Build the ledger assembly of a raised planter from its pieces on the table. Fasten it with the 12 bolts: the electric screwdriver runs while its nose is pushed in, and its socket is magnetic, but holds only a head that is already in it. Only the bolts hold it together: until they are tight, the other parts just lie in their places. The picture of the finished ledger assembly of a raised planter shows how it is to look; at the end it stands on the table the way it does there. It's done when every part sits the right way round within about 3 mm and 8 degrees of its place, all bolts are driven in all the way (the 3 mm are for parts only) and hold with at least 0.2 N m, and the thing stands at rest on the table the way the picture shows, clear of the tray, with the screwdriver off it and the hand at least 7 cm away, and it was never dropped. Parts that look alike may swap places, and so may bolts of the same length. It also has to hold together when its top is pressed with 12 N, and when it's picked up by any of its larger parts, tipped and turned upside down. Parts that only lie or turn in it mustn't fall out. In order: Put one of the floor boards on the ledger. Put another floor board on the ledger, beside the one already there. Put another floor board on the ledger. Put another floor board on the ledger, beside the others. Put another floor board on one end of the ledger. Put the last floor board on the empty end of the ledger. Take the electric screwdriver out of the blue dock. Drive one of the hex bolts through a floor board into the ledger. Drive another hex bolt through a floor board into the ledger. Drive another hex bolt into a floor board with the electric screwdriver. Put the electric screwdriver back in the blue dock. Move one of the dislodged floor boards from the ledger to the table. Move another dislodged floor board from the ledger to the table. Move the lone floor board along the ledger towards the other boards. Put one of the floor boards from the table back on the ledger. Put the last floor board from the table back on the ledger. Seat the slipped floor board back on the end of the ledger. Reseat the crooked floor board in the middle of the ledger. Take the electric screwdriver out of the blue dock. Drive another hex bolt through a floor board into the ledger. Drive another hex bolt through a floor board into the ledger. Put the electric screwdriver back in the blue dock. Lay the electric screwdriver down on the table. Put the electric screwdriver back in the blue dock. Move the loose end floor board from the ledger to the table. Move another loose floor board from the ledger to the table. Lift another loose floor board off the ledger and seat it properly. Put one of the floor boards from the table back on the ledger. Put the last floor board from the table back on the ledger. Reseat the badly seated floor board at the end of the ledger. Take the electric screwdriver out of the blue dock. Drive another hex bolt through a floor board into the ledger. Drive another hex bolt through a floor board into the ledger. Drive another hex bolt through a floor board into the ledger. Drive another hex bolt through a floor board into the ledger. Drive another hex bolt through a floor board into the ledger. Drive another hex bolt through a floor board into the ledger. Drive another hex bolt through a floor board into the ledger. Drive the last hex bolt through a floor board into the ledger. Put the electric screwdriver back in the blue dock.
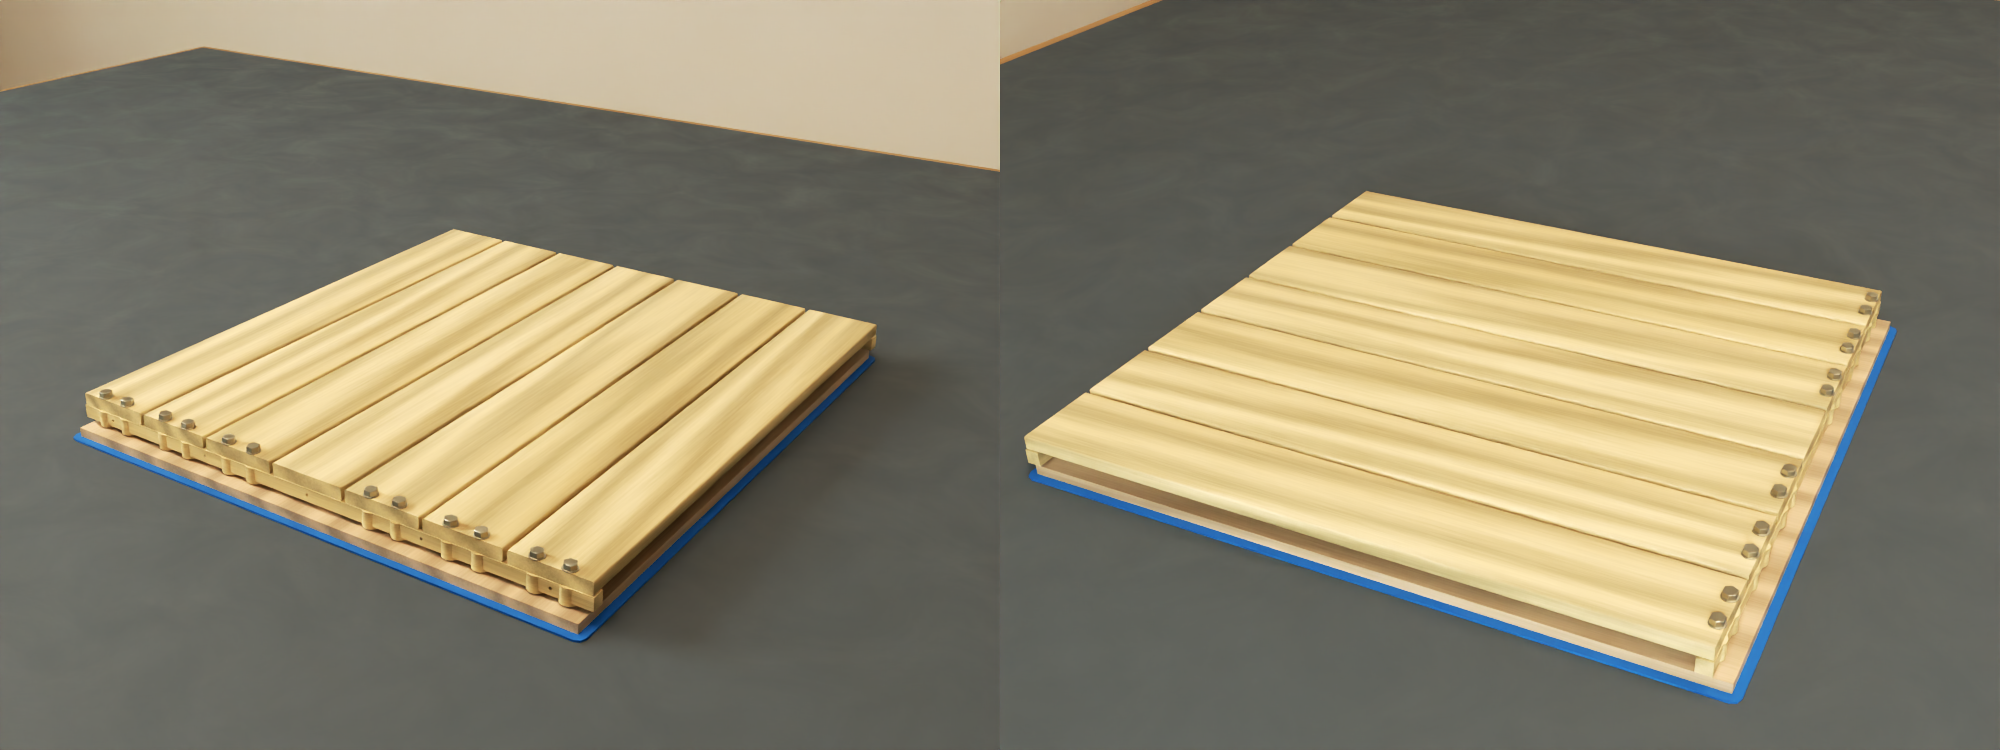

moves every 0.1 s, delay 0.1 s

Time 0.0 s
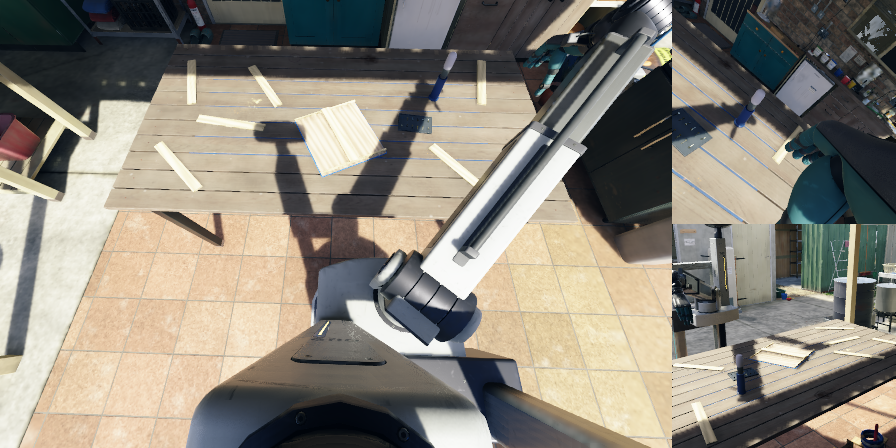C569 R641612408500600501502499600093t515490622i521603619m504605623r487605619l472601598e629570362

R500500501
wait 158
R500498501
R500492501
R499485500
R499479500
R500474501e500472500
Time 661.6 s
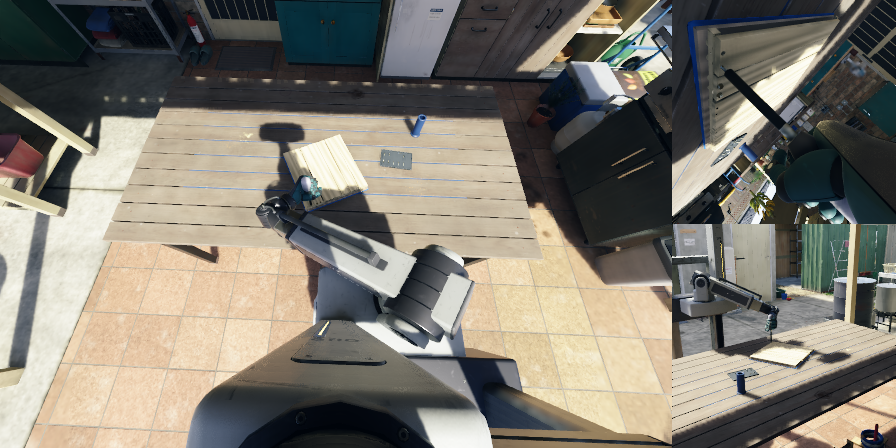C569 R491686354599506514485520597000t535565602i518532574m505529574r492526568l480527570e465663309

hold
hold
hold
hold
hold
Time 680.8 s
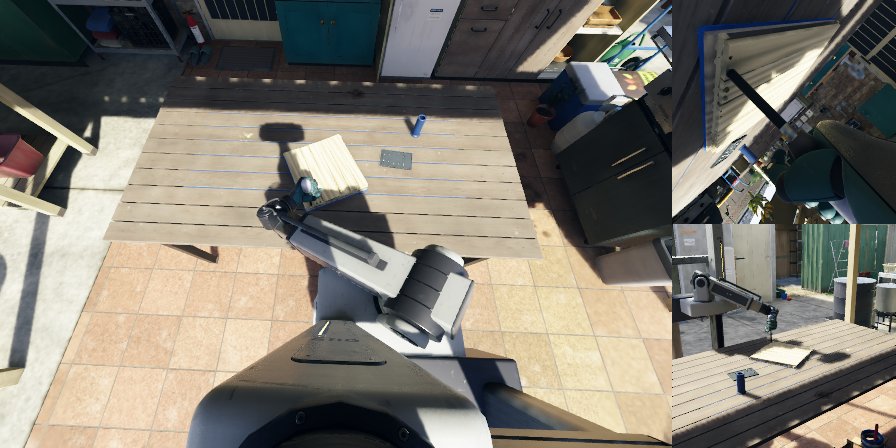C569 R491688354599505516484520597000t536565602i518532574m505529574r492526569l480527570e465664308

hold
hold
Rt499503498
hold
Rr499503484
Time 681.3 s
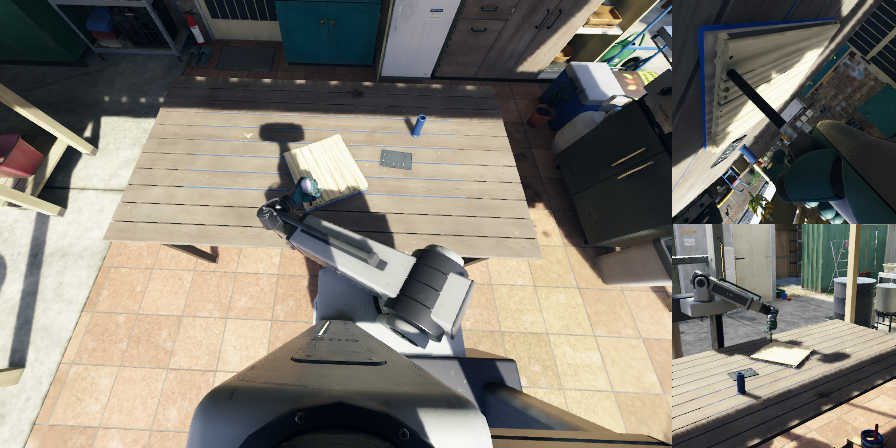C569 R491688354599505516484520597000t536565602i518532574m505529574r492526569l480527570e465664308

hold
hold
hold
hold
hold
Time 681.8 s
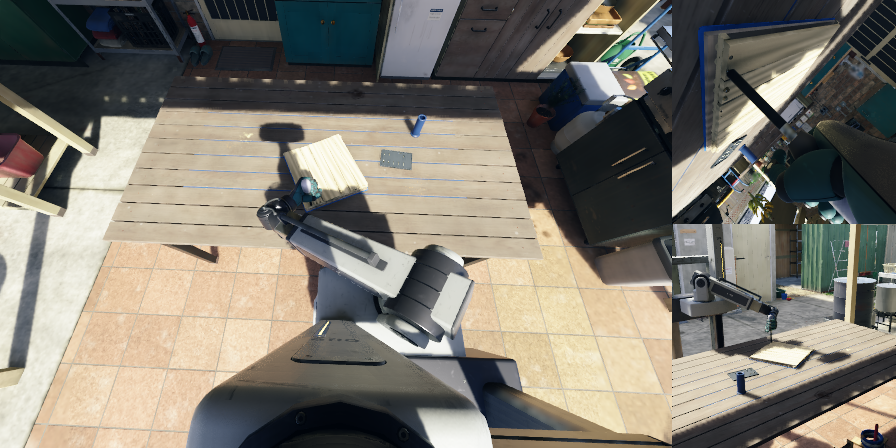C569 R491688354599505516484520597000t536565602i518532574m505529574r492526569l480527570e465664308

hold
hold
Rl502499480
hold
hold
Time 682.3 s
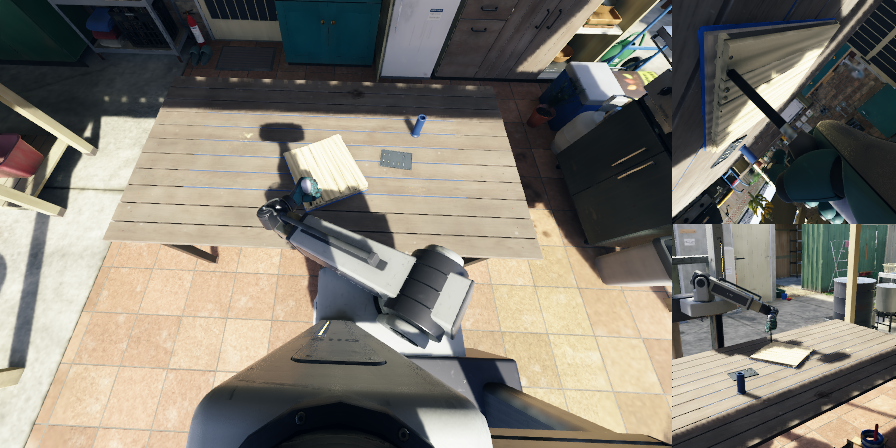C569 R491688354599505516484520597000t536565602i518532574m505529574r492526569l480527570e465664308

hold
hold
hold
hold
Rl503500480
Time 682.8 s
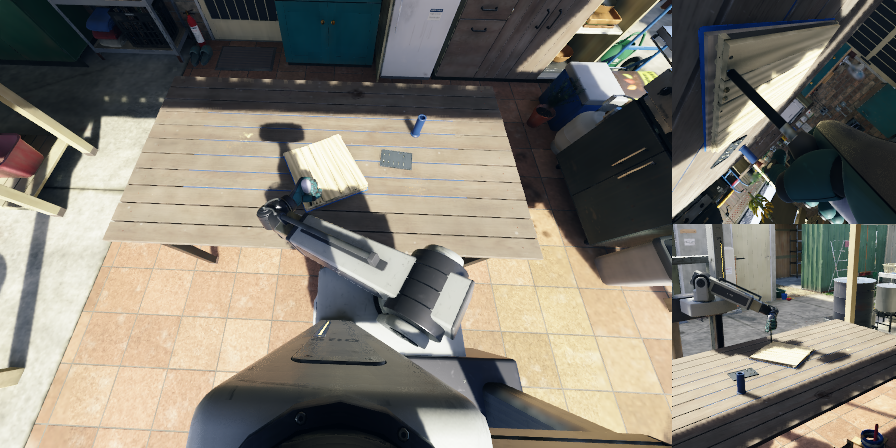C569 R491688354599506516484520597000t536565602i518532574m505529574r492526569l480527570e465664308

Rt498503498
hold
hold
hold
hold
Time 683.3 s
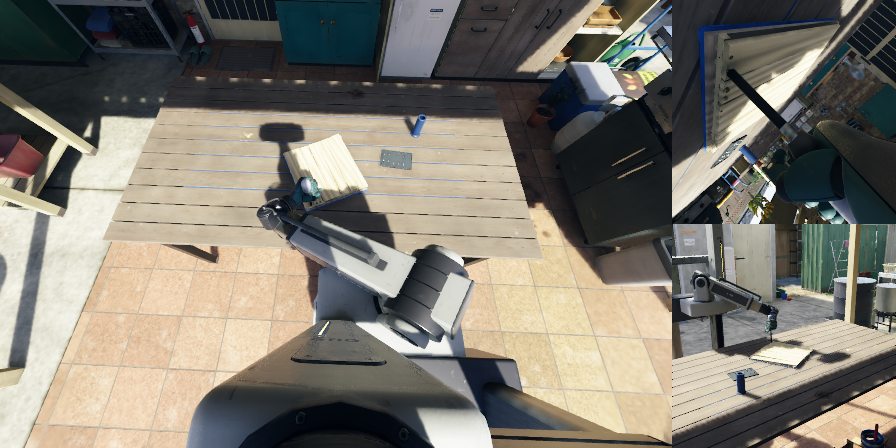C569 R491688354599506516484520597000t535565601i518532574m505529574r492526569l480527570e465664308

hold
Rl503500481
Rr500503483
hold
hold
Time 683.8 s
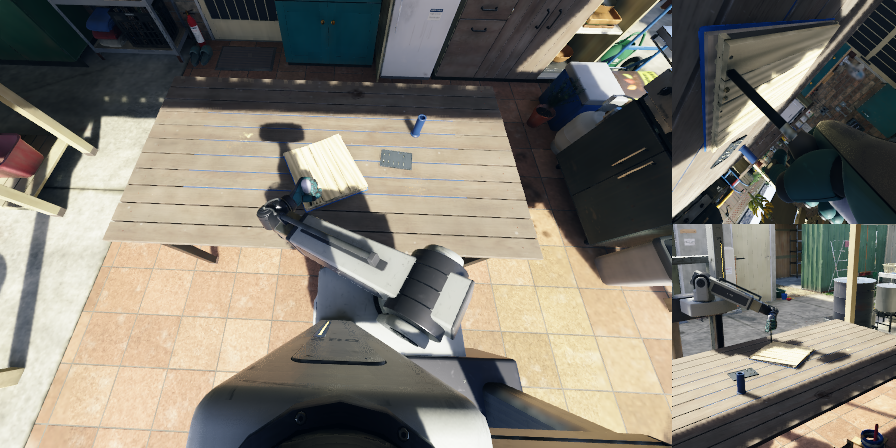C569 R491688354599505516483520597000t535565601i518532574m505529574r492526569l480527570e465664308

Rt499503499
hold
hold
hold
hold
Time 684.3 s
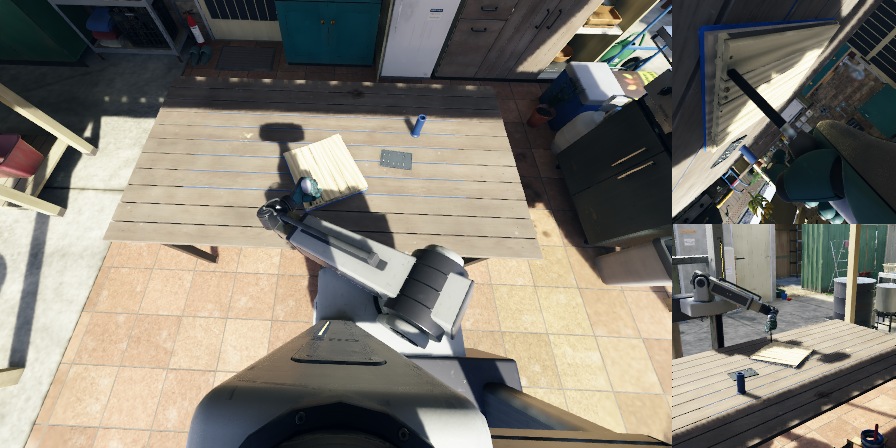C569 R491688354599506516483520597000t536565602i518532574m505529574r492526569l480527570e465664308

Rl502500481
hold
hold
hold
hold
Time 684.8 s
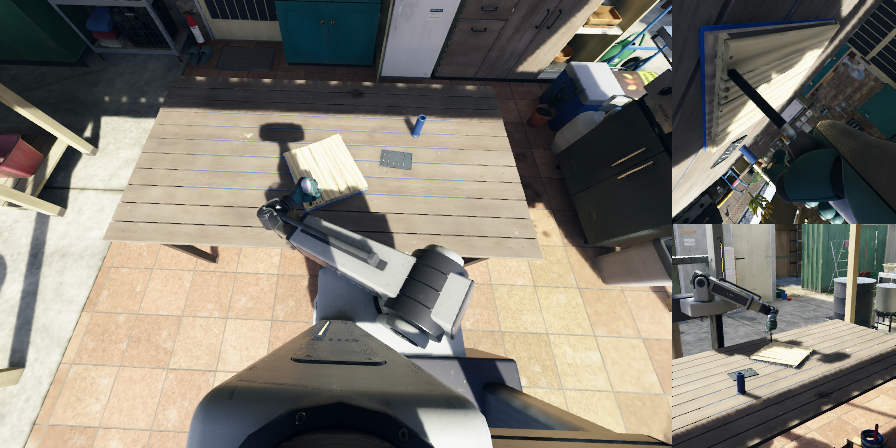C569 R491688354599506516483520597000t536565602i518532574m505529574r492526569l480527570e465664308

hold
hold
hold
Rl503500481
Rr499503483
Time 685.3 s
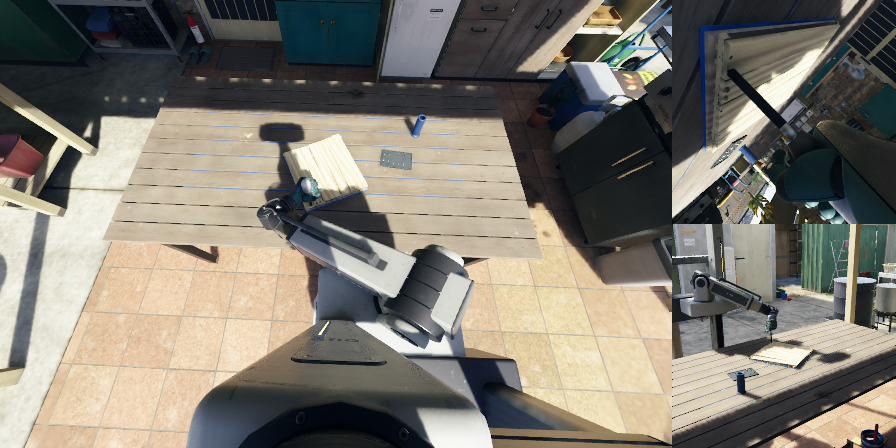C569 R491688354599506516483520597000t536565602i518532574m505529574r492526569l480527570e465664308

hold
Rt498503498
R502499503
hold
hold
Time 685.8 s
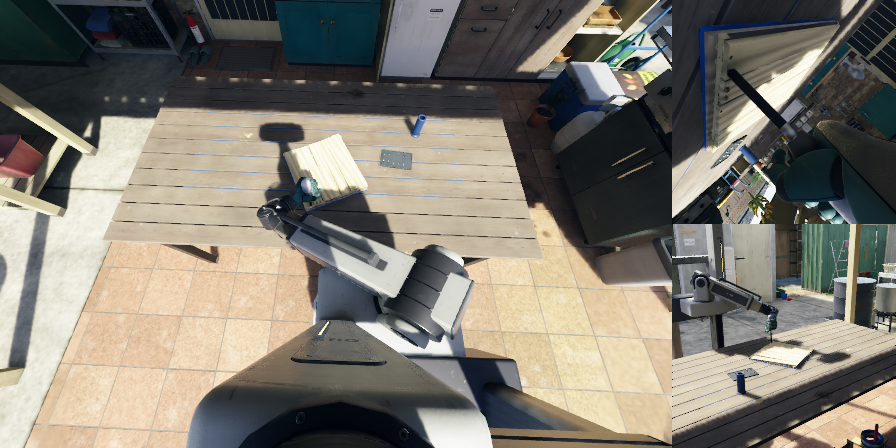C569 R491688354599506516483520597000t535565602i518532574m505529574r492526569l480527570e465664308

Rt499503498l502500481
hold
hold
hold
hold
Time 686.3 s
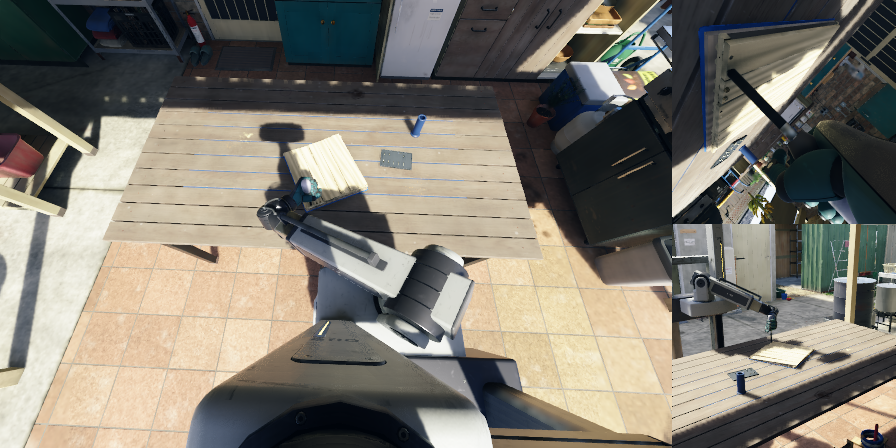C569 R491688354599506516483520597000t536565601i518532574m505529574r492526569l480527570e465664308

hold
Rl503500481
hold
hold
hold
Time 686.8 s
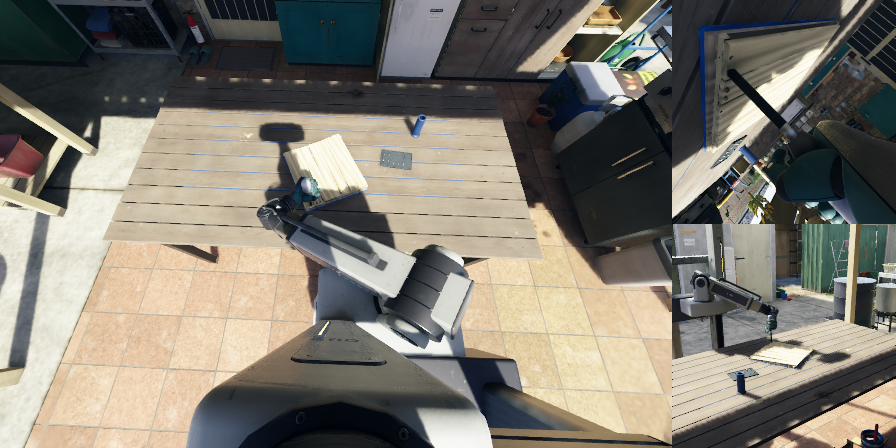C569 R491688354599506516483520597000t536565601i518532574m505529574r492526569l480527570e465664308

hold
hold
hold
hold
Rr500503483
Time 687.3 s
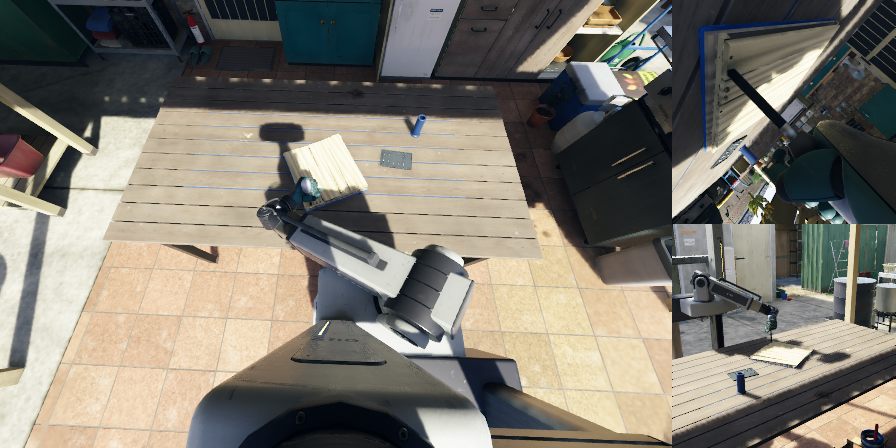C569 R491688354599506516483520597000t536565601i519532574m505529574r492526569l480527570e465664308

hold
Rl502500481
R502499502t498502499
R502499501
R502499501
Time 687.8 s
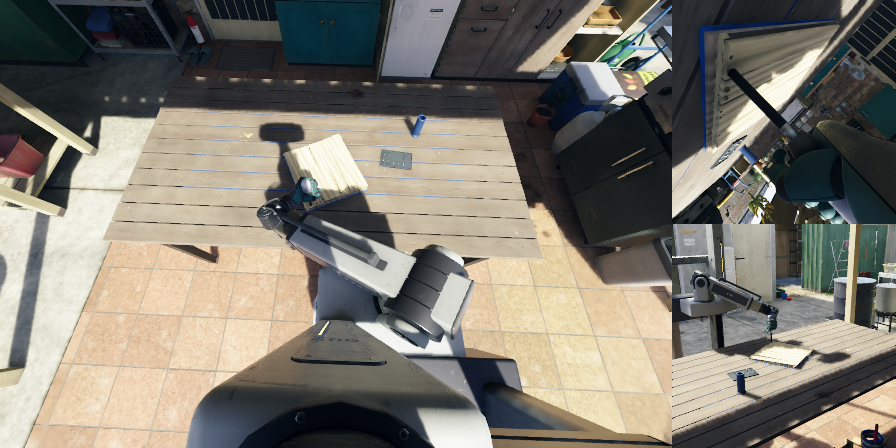C569 R491688354599506516483520597000t536565601i519532574m505529574r492526569l480527570e465664308

hold
hold
hold
Rl503500481
hold
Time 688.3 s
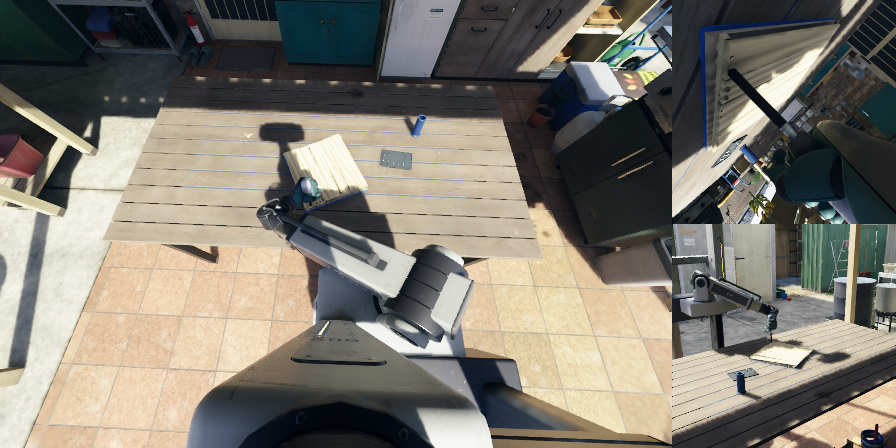C569 R491688353599506515484520597000t535565602i519532574m505529574r492526569l480527570e465664308

hold
hold
Rt499503499
Rr499503483
hold
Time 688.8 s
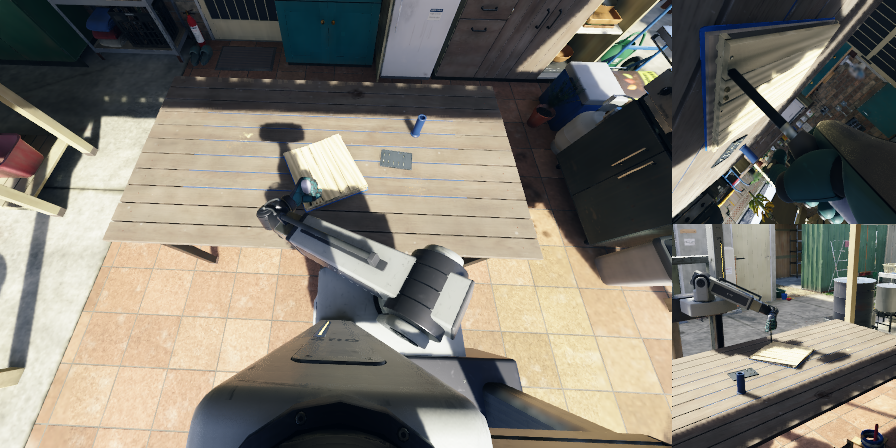C569 R491688353599506515484520597000t536565602i519532574m505529574r492526569l480527570e465664308

hold
Rl502500481
hold
hold
hold
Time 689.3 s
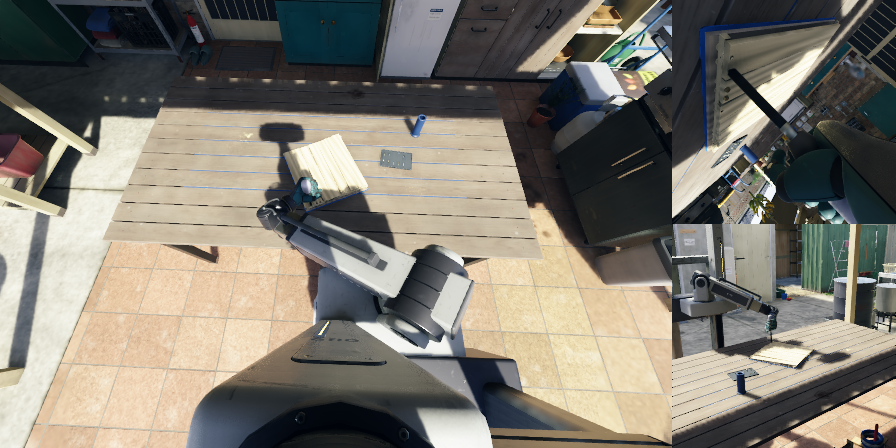C569 R491688353599506515484520597000t536565602i519532574m505529574r492526569l480527570e465664308

hold
hold
hold
hold
Rt499503498
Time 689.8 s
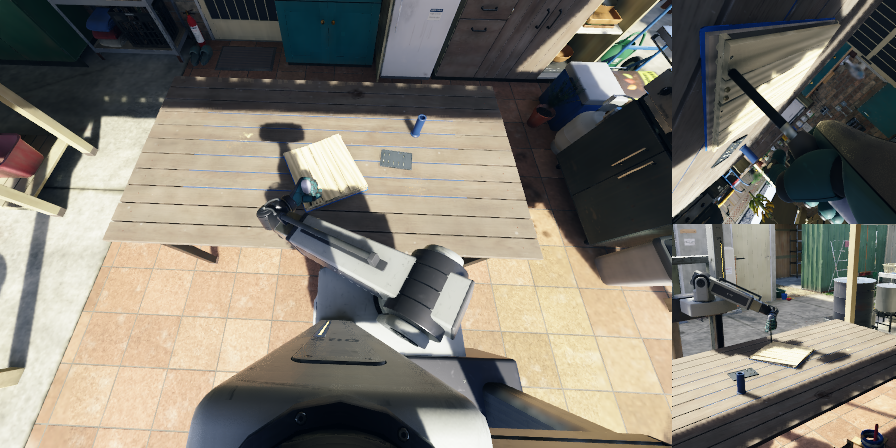C569 R491688353599506515484520597000t536565602i519532574m505529574r492526569l480527570e465664308

hold
hold
hold
hold
Rt498503498
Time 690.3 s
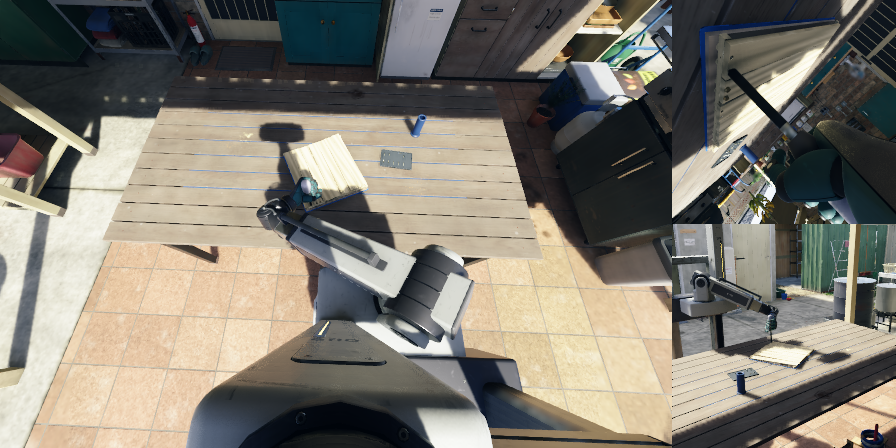C569 R491688353599506515484520597000t536565602i519532574m505529574r492526569l480527570e465664308

hold
hold
hold
hold
hold
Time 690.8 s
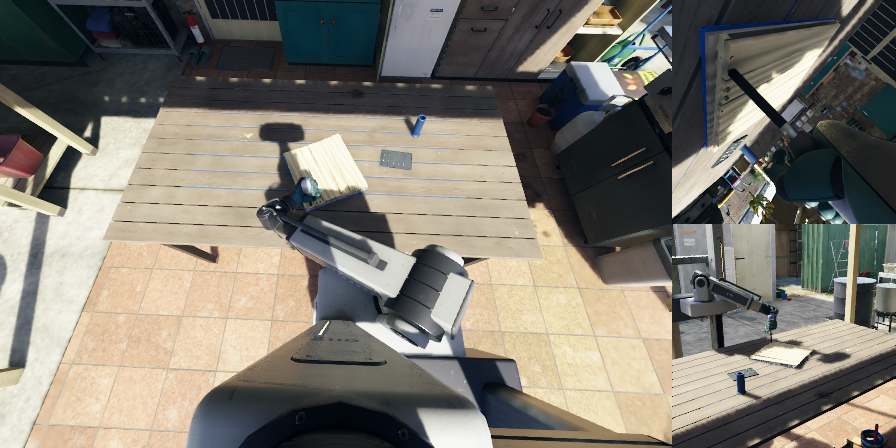C569 R491688353599506515484520597000t536565601i519532574m505529574r492526569l480527570e465664308

hold
hold
hold
hold
Rl503500481
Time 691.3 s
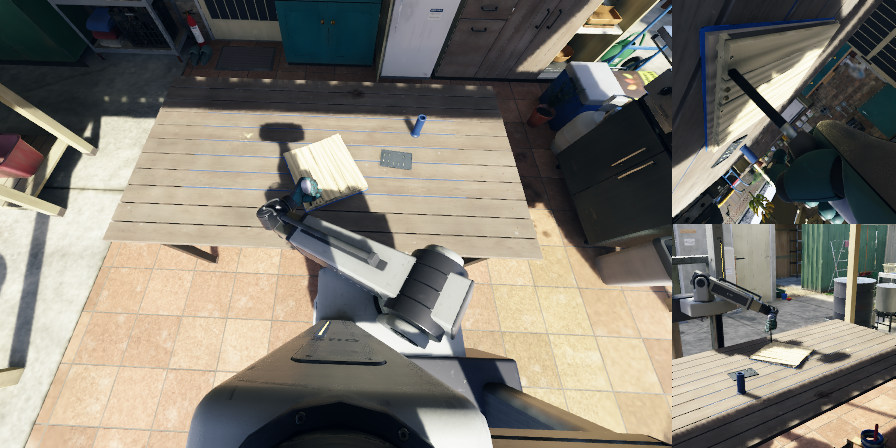C569 R491688353599506515484520597000t536565601i519532574m505529574r492526569l480527570e465664308

hold
hold
hold
hold
hold
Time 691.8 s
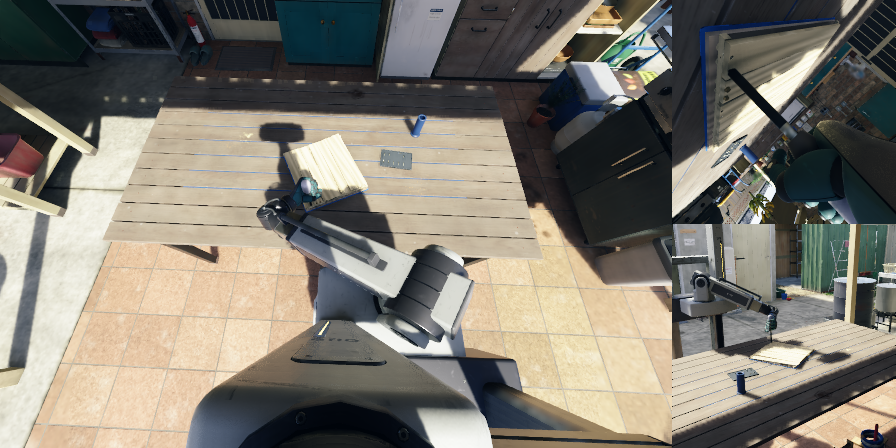C569 R491688353599506515484520597000t536565601i519532574m505529574r492526569l480527570e465664308

hold
hold
hold
Rl502500482
hold
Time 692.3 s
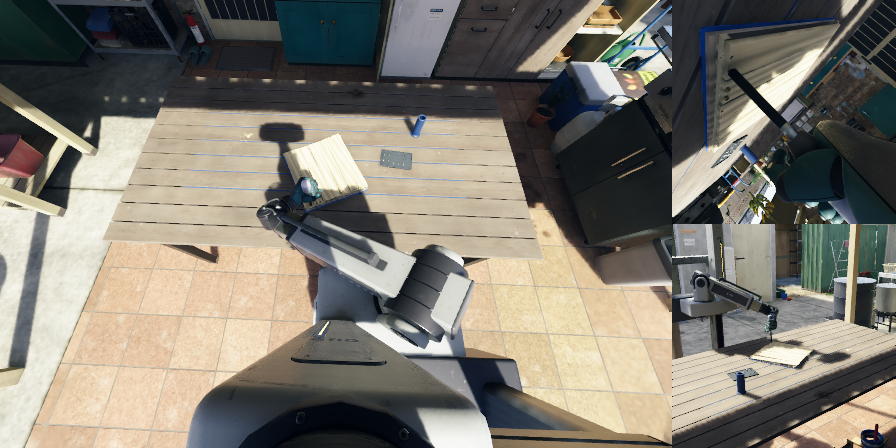C569 R491688353599506515484520597000t536565601i519532574m505529574r492526569l480527570e465664308

hold
hold
hold
Rt499503499
hold
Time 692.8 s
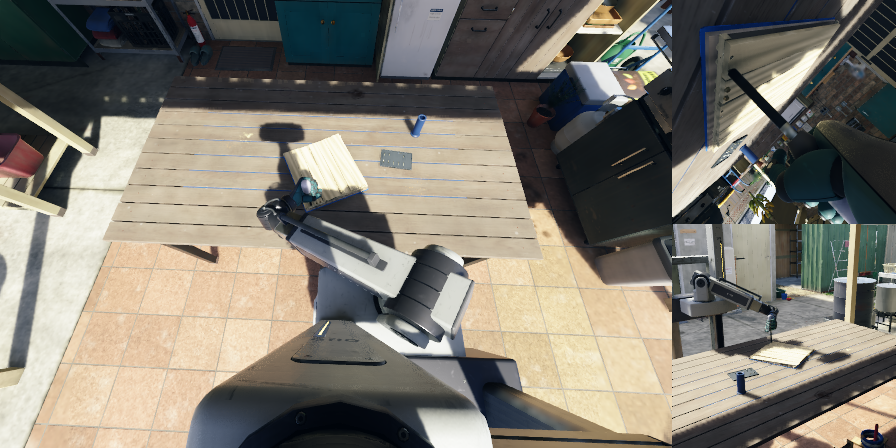C569 R491688353599506515484520597000t536565601i519532574m505529574r492526569l480527570e465664308

hold
hold
hold
Rl503500481
hold
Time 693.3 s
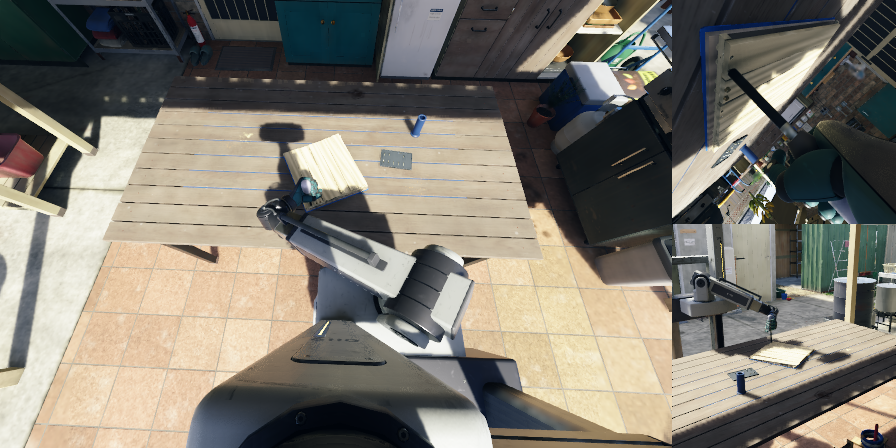C569 R491688353599506515484520597000t536565602i519532574m505529574r492526569l480527570e465664308

hold
hold
hold
hold
Rt498504498r500503482
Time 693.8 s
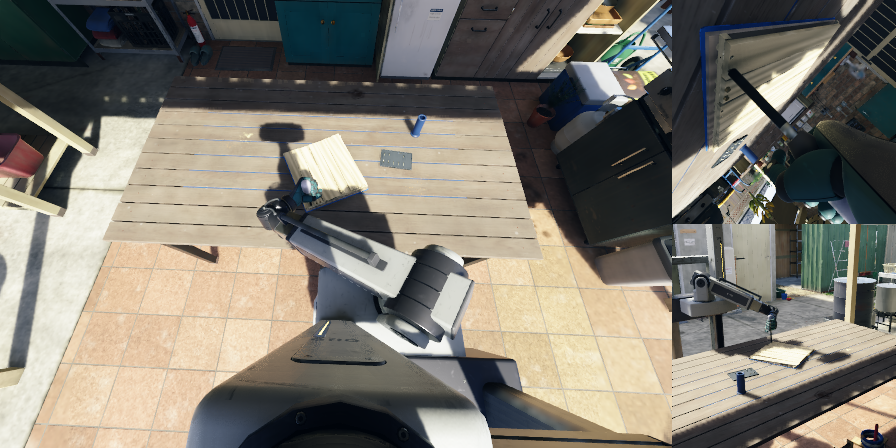C569 R491688353599506515484520597000t536565602i519532574m505529574r492526569l480527570e465664308

hold
hold
Rl502500482
Rt498504497
hold
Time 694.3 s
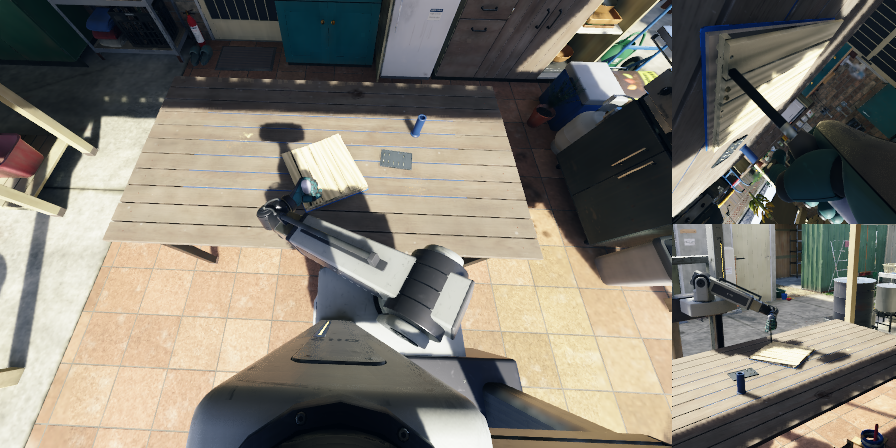C569 R491688353599506515484520597000t536565602i519532574m505529574r492526569l480527570e465664308

hold
hold
Rt499503498
hold
hold
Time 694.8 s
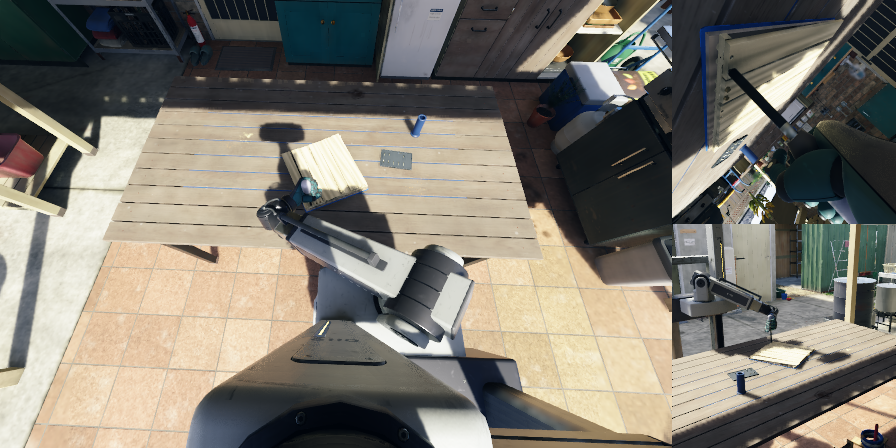C569 R491688353599506515484520597000t536566601i519532574m505529574r492526569l480527570e465664308

hold
hold
Rt498502499
Rl503500481
hold
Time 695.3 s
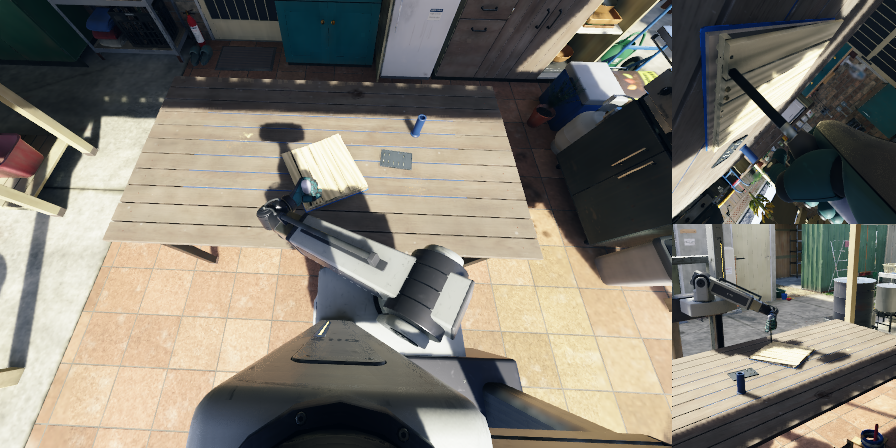C569 R491688353599506515484520597000t536565601i519532574m505529574r492526569l480527570e465664308

Rr499502482
hold
hold
hold
Rr499503483
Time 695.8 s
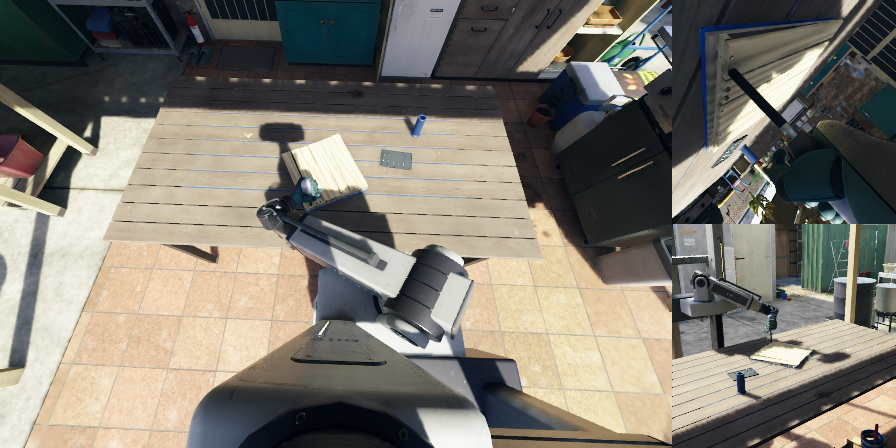C569 R491688353599506515484520597000t536565601i519532574m505529574r492525569l480527570e465664308

hold
Rl502500482
hold
Rt499503499
hold
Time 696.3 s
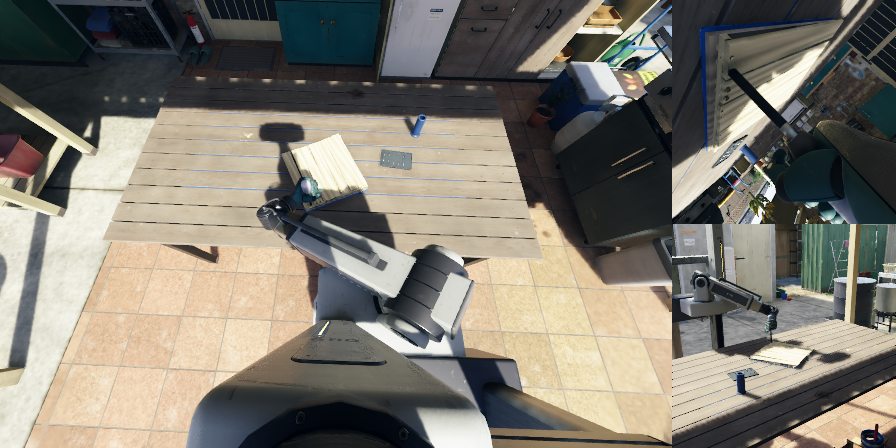C569 R491688353599506515484520597000t536565601i519532574m505529574r491525569l480527570e465664308

hold
Rr500503483
hold
hold
hold
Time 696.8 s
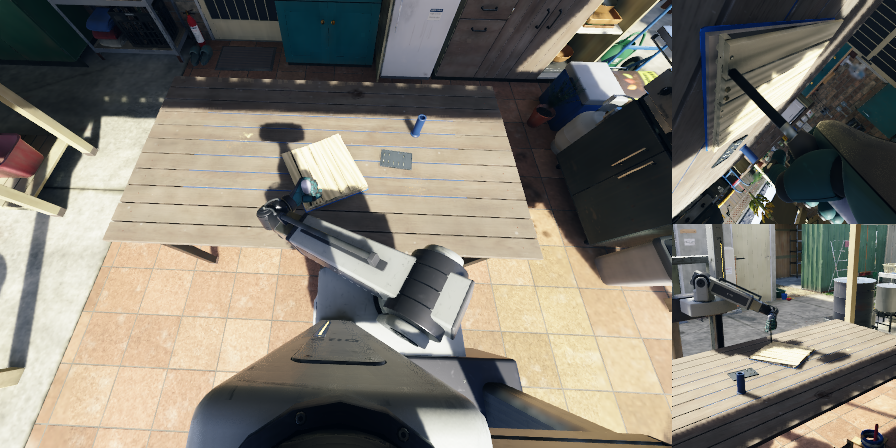C569 R491688353599506515484520597000t536565602i519532574m505529574r492525569l480527570e465664308

hold
Rt498504498
hold
Rl503500481
Rr499503484
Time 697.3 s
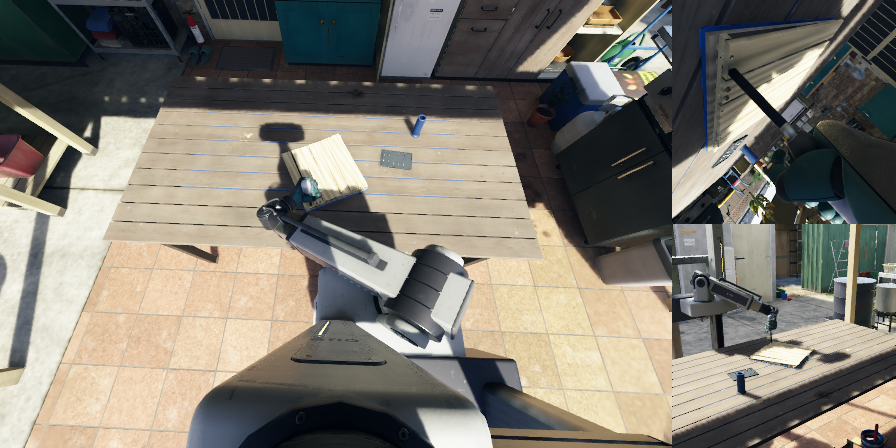C569 R491688353599506515484520597000t536565602i519532574m505529574r492525569l480527570e465664308

hold
hold
Rt499504497
R501499501501501500500
R501498501502501500500
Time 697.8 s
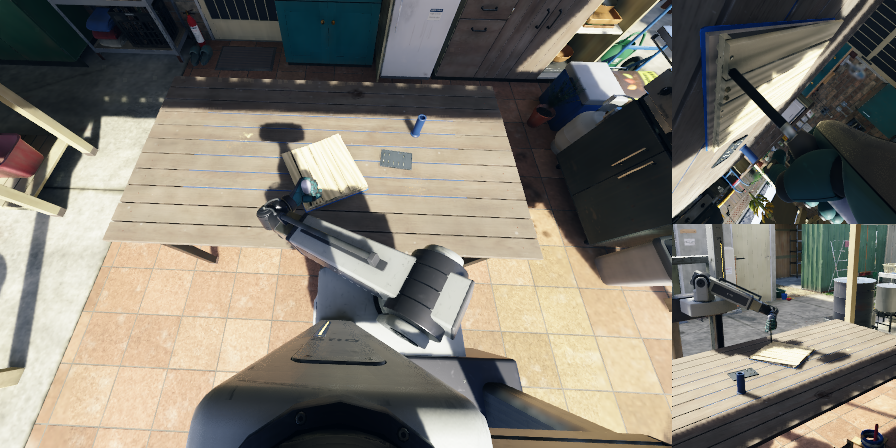C569 R491688353599506515484520597000t536565602i519532574m505529574r492526569l480527570e465664308

R500498501502501500500
R500499500502501500500
Rl502500482
hold
hold
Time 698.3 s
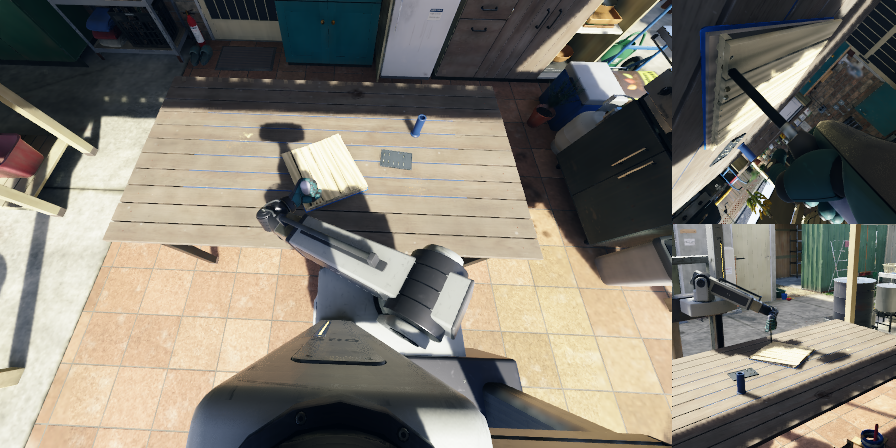C569 R490688353599504515484519597000t536566601i519532574m505529574r492526569l480527570e464665307

hold
Rt498503499r500503484
hold
hold
hold
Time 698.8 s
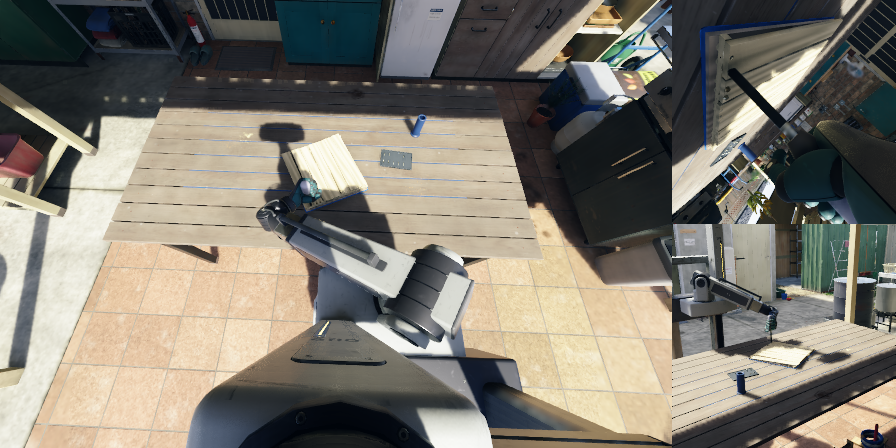C569 R490688353599504515484519597000t536565602i519532574m505529574r492526569l480527570e464665307

hold
hold
hold
Rl502500481
Rt498504498
